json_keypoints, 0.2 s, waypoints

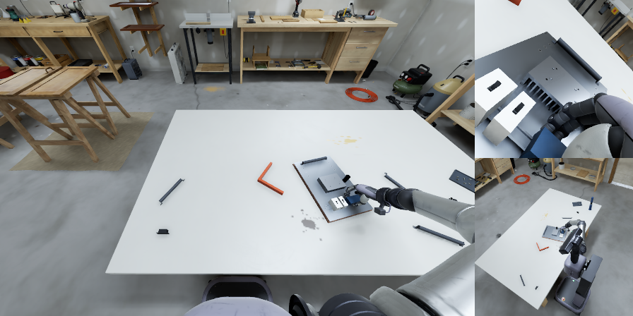R 438 -479 799, -4 16 -99, 97 25 0, 24, tips 12 21 104, 20 57 105, 5 57 105, -9 36 47. Base. Head 0 50. Camera 128 -3 1438, 65 0 -76, 0 -100 0
{"arm": {"points": [442.9, -498.4, 917.5, 417.0, -484.6, 799.1, 459.2, -473.8, 799.1], "thumb": [12.4, 20.6, 104.4], "index": [19.8, 56.8, 104.8], "middle": [5.3, 56.7, 104.9], "ring": [-8.6, 36.0, 46.7]}, "base": [0.0, 0.0, 0.000], "head": [-0.001, 0.866]}

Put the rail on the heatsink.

{"arm": {"points": [443.1, -499.1, 915.1, 424.2, -483.1, 796.8, 452.1, -476.0, 796.8], "thumb": [14.0, 40.6, 98.5], "index": [18.7, 47.5, 102.1], "middle": [5.0, 47.5, 101.6], "ring": [-8.6, 35.7, 46.6]}, "base": [0.0, 0.2, 0.000]}
